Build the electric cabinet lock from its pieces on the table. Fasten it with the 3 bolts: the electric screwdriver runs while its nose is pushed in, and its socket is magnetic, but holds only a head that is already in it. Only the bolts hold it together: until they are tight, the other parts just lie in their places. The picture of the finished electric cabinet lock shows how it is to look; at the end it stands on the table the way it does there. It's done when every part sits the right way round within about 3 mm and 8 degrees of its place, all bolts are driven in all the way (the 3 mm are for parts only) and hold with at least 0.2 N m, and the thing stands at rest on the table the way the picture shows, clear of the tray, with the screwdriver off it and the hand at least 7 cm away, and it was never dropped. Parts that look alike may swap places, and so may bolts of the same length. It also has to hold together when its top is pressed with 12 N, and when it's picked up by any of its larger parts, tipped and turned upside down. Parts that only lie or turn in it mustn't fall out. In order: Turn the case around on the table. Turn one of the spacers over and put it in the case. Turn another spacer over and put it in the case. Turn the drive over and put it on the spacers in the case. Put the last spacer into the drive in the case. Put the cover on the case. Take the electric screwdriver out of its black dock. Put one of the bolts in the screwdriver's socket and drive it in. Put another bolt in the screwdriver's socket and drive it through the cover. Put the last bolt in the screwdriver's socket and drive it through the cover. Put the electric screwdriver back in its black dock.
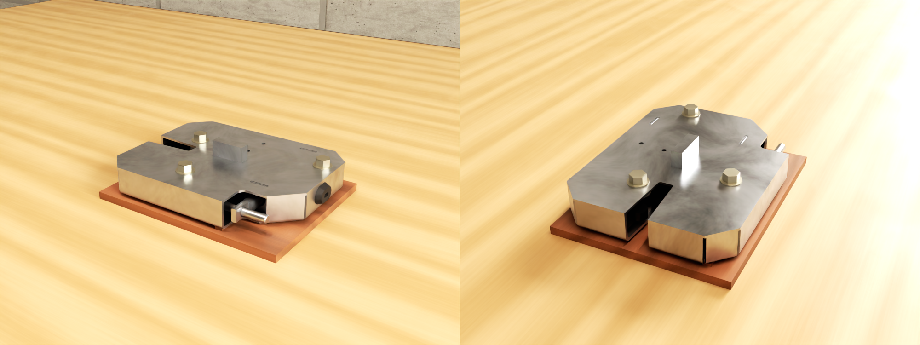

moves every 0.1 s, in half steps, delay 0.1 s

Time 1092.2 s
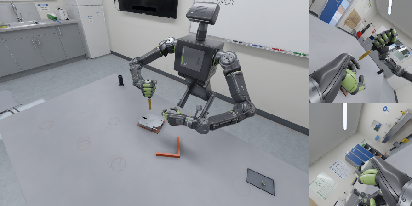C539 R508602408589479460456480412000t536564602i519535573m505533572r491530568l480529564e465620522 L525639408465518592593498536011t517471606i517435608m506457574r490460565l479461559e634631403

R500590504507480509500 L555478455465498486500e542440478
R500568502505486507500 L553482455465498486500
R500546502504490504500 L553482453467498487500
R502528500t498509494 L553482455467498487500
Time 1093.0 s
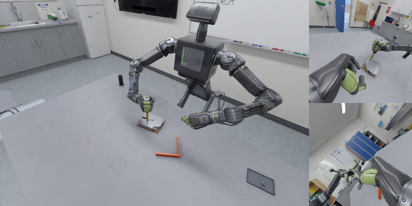C539 R507627408596486476473484405000t536565602i519535573m505533572r491529568l480529564e467621515 L549633387471567569591496541011t517471606i517435608m506457574r490460566l479461559e651609398

L555482457467498485500
L553480457467498487500
L550478459467498487500
L550480459467498485500
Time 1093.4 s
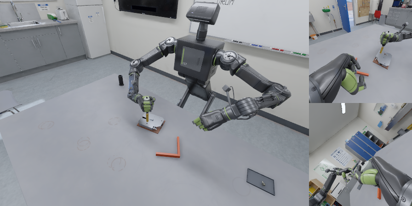C539 R507627408596486475473484405000t536565602i519535573m505533572r491529568l480529564e467621515 L561630376478584550590497544011t517471606i517435608m506457574r490460566l479461559e658601400

L550482459467498485500
L552480461467498487500
L554480461467496487500
L552482463467496485500
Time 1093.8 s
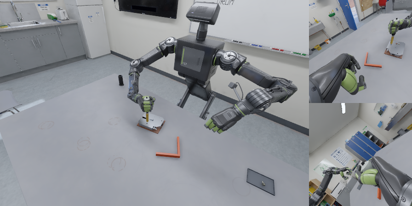C539 R507627408596486475473484405000t536565602i519535573m505533572r491529568l480529564e467621515 L573627366488595527589498546011t517471606i517435608m506457574r490460566l479461559e663596402

L546486465467498487500
L535488471473500489500
Rt497509495 L524492482483500492500
Rl499510485 L513494491490498495500
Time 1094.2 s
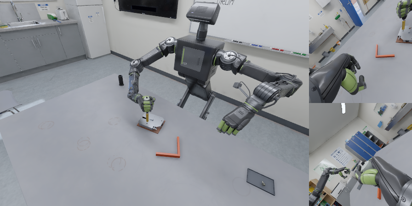C539 R507627408596486475473484405000t536565602i519535573m505533572r491529568l480529564e467621515 L583624357497600504588500548011t517471606i517435608m506457574r490460566l479461559e668591405

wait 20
Rm500509482
hold
hold
Ri502507479
Rt498510494
hold
hold
Rl498510484
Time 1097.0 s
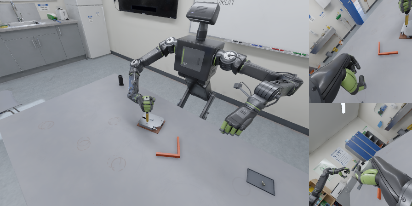C539 R507627408596486475473484405000t536564603i519535573m506533572r491530568l480529564e467621515 L585624355499600500587500549011t517471606i517435608m506457574r490460566l479461559e669590406

hold
hold
hold
hold
hold
hold
Rt497510493
Rl499510484
hold
hold
hold
hold
hold
hold
hold
Rt497509495
hold
hold
hold
Ri501507479
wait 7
R500498504
R495502506
R493504505
R496502504
R500502504
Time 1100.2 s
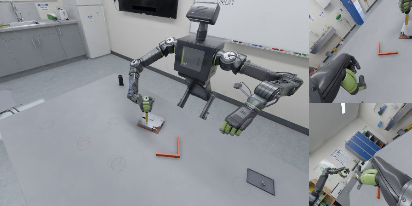C539 R506628409596486475473484405000t536564603i519535573m506533572r491530568l480529564e467621516 L585624355499600500587500549011t517471606i517435608m506457574r490460566l479461559e669590406

R502502504t498510494
R502502502
hold
R500502502
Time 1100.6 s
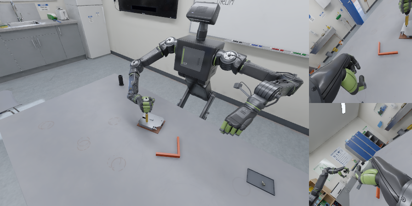C539 R507629409596486475473484405000t537564603i519535573m506533572r491530568l480529564e468622515 L585624355499600500587500549011t517471606i517435608m506457574r490460566l479461559e669590406

hold
hold
Rl498510485
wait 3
Rt497510493
hold
Rl499510484
hold
hold
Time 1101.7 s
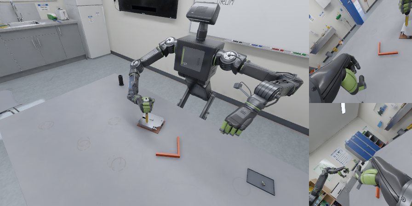C539 R507629409596486475473484405000t537564603i520535573m506533572r491529567l480529564e468622515 L585624355499600500587500549011t517471606i517435608m506457574r490460566l479461559e669590406

Ri502507479
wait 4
Rr499513482
hold
Rt498509495
hold
Rr500513483
hold
hold
Rt497510494
R500500502
R502508502
R502514504
R500514504
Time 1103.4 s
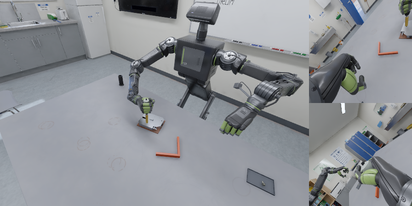C539 R507631408596486475473484405000t537564603i520535573m506533572r491529567l480529564e468623515 L585624355499600500587500549011t517471606i517435608m506457574r490460566l479461559e669590406

R500516504
R500514502t497510493
hold
Rr501513483l498509484
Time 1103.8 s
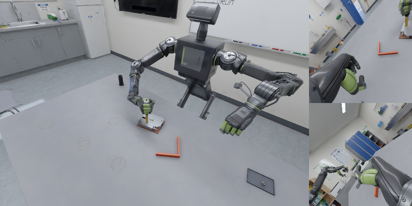C539 R507632409596487476474484405000t537564603i520535573m506533572r491529567l480529564e469623515 L585624356499600500587500549011t517471606i517435608m506457574r490460566l479461559e669590406

hold
hold
R498508504m499509482r500513483
hold
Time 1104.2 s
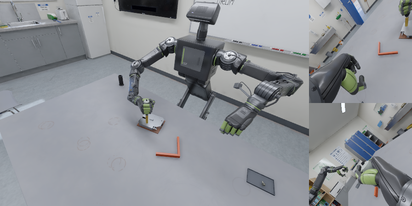C539 R507632408596487475474484405000t536565602i520535573m506533572r491530567l479529564e469623514 L585624355499600500587500549011t517471606i517435608m506457574r490460566l479461559e669590406

R498510504l499510484
hold
hold
Ri501507479
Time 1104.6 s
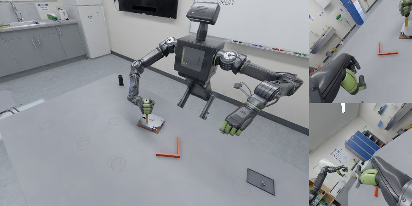C539 R507632408596487476474484405000t536565602i520535573m505533572r491530567l480529564e469623514 L585624355499600500587500549011t517471606i517435608m506457574r490460566l479461559e669590406

hold
hold
R498510504
Rt498509495
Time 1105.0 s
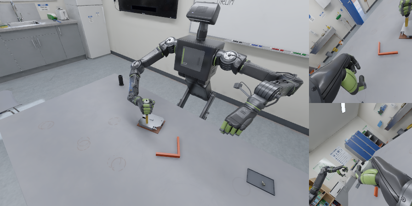C539 R507632408596487476474484405000t536565602i519535573m505533572r491530567l480529564e469623514 L585624355499600500587500549011t517471606i517435608m506457574r490460566l479461559e669590406

hold
hold
hold
hold
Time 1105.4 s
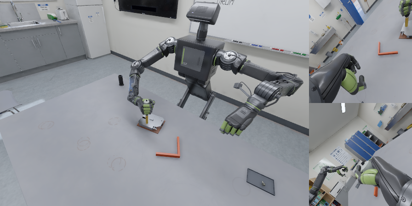C539 R507633409596487476474484405000t537564603i519535573m505533572r491530567l480529564e469623514 L585624355499600500587500549011t517471606i517435608m506457574r490460566l479461559e669590406

Rt497510494m500509483
R498508504
hold
R498510504
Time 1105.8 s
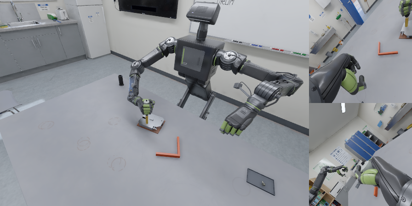C539 R507633409596487476474484405000t537564603i519535573m505533572r491530567l480529564e469623514 L585624355499600500587500549011t517471606i517435608m506457574r490460566l479461559e669590406

hold
hold
hold
hold
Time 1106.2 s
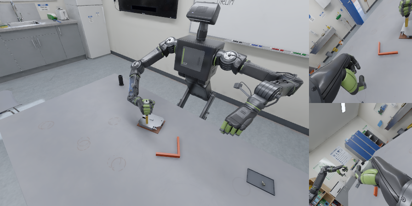C539 R507633409596487476474484405000t537564603i519535573m505533572r491530567l480529564e469623514 L585624355499600500587500549011t517471606i517435608m506457574r490460566l479461559e669590406

Rt497510493
hold
R498508504
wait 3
R498510504
hold
R498508504
hold
Rt497509495
Rl498509484
hold
hold
Rr499513483
hold
Rl499510484
R498510504
hold
R498508504
Rr500513483
Rm500509482
hold
Rt498510494
hold
hold
R498510504
Rt497510493
R498508504
hold
Ri502507479
hold
R498510504
hold
R498508504
Rr501513484
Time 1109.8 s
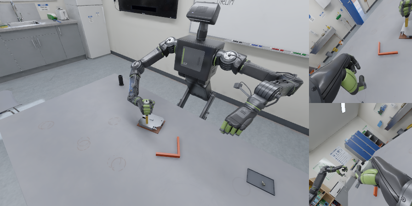C539 R507633409596487475474484405000t537565602i520535573m506533572r491530567l480529564e469624514 L585624355499600500587500549011t517471606i517435608m506457574r490460566l479461559e669590406

hold
hold
Rm499509483
hold
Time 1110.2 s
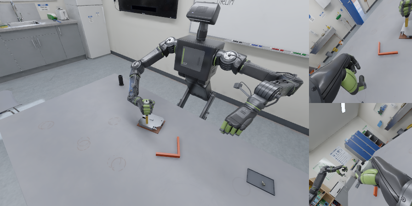C539 R507633408596487476474484405000t537565602i520535573m506533572r491530568l480529564e469624514 L585624355499600500587500549011t517471606i517435608m506457574r490460566l479461559e669591406

hold
Rr500513483
hold
Re510518501
Rt497509495i501507479
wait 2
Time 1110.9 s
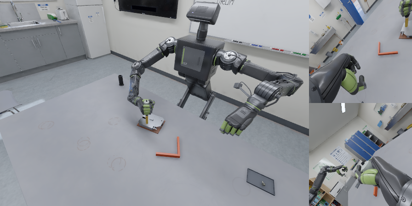C539 R507633409596487476474484405000t537565602i520535573m505533572r491530568l480529564e470625515 L585624355499600500587500549011t517471606i517435608m506457574r490460566l479461559e669590406

hold
Rl498510484
hold
hold
hold
hold
Rt497510494
hold
Rm500509482
hold
hold
hold
Rt497510493r499513483
Rl499510484
hold
Rr500513483
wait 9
Rt497509495l498510484
hold
Rm500509483
hold
hold
hold
hold
hold
Rl499510484
hold
Rr501513483
Rt498510494
hold
hold
hold
Rr500513483
Rt497510493
hold
hold
hold
Rm499509483
hold
hold
hold
hold
hold
hold
Rl498510484
hold
hold
hold
hold
hold
hold
Rt497509495i502507479
Rm500509482
hold
hold
hold
Rl499510484
hold
hold
Rt497510494
Rr499513482
hold
hold
hold
hold
Rt497510493i501507479r500513483l498510484
hold
Rm500509483
hold
hold
hold
Rl499510484
hold
hold
hold
R500502504 L504502500500496500500t500499500i500501500
R502488504500500500500 L512508497500486500500
R502478504500500502500 L521516492500476500500
R500472504t497509495r501513483 L529520487498468500500
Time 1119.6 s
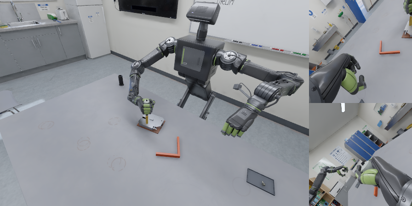C539 R507632408596488476474484405000t536565602i519535573m506533572r491530567l479529564e469624515 L587626354499600501584500555010t517471606i517435608m506457574r490460566l479461559e670590407

R500462504 L534522483498464500500
R504454504 L536524482500464500500
R508436503 L534524479500462500500
R512414501500500500500 L534524477498462500500
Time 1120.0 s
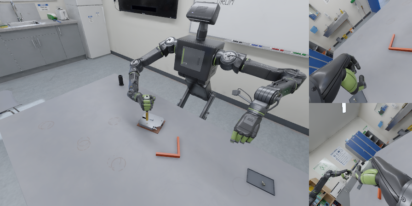C539 R508624409596488476474484405000t536565603i519535573m506533572r491530567l480529564e467621516 L594631350499600500566500575010t517471606i517435608m506457574r490460566l479461559e674586410

R516400502 L536526478498462500500
R518396504 L536528480498462500500
R518396504 L536528482498462500500
R516396504 L536526484500462500500
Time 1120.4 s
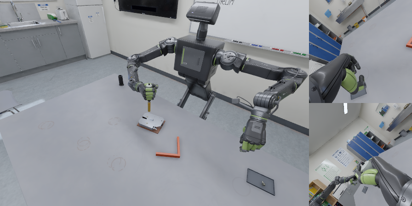C539 R511603409596487476474484405000t536565603i519535573m506533572r491530567l480529564e463612518 L602638345499600500541501591010t517471606i517435608m506457574r490460566l479461559e675585412

R514406503m499509483 L536524484500462498500
R514424503t497510494i502507479 L534526483498462498500
R512450503l498510485 L532528483498462500500
R506476505500500500500r500513483 L530528483500464500500
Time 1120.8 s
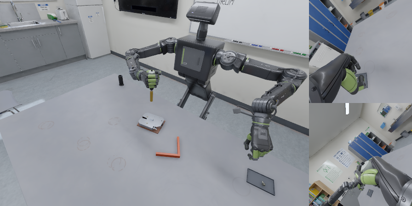C539 R514584409596487476474484405000t536564603i519535573m505533572r491530567l480529564e460601517 L610644341500600499513501599010t517471606i517435608m506457574r490460566l479461559e675586411

R502492504 L530528481500464500500
L532528481498462500500
Rt497510493 L534528481498462498500
Rm500509483 L534526479498462498500
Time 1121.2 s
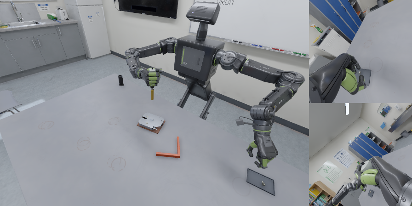C539 R515583409596487475474484405000t536564603i520535573m505533572r491530567l479529564e459600517 L617651336500600499485501599010t517471606i517435608m506457574r490460566l479461559e673589409

L532526479498462500500
Rl499510484 L530526479500462500500
L530526481500462500500e478522484
L532528483498462500500
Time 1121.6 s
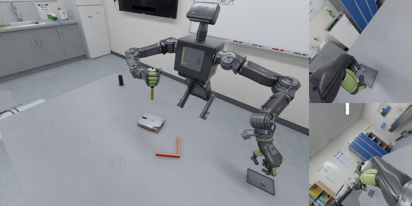C539 R515583409596487476474484405000t536565602i520535573m505533572r491530567l479529564e459600517 L624658331500600500457500590010t517471606i517435608m506457574r490460566l479461559e669595407

L532530485498464500500
L529534487500464498500
L526534487500462498500
L519536488498462500500
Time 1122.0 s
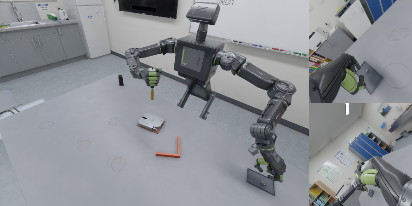C539 R515583409596487476474484405000t536565602i520535573m505533572r491530567l479529564e459600517 L631666328501600500433501575010t517471606i517435608m506457574r490460566l479461559e665599404

L513534491498466500500
L508532497498472500500
L506528501498480500500
L504526502500490498500
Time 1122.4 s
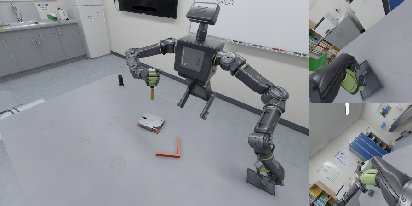C539 R515583409596487476474484405000t536565602i520535573m505533572r491530567l479529564e459600517 L634674325501600499417501556010t517471606i517435608m506457574r490460566l479461559e658606401

L502520502
L500510502
Rt498509495 L500500502
hold
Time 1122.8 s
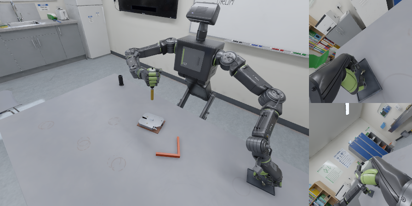C539 R515583409596487476474484405000t537565603i520535573m505533572r491530567l479529564e459600517 L634678325502600499416502554010t517471606i517435608m506457574r490460566l479461559e655609400

Rm500509483
hold
hold
hold
hold
hold
Rt497510493
hold
hold
hold
hold
hold
hold
Rr500513484
hold
Rt497509495
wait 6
L502502502
L506508501498498500500
L506512501
L502512500
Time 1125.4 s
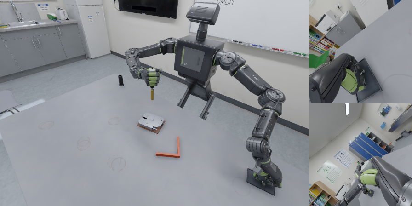C539 R515583409596487476474484405000t537565603i520535573m505533572r491530567l479529564e459600517 L635679325502600499416502554010t517471606i517435608m506457574r490460566l479461559e655609400

L500510502
Rt497510494 L500508502
Rr501513483 L500506502
hold
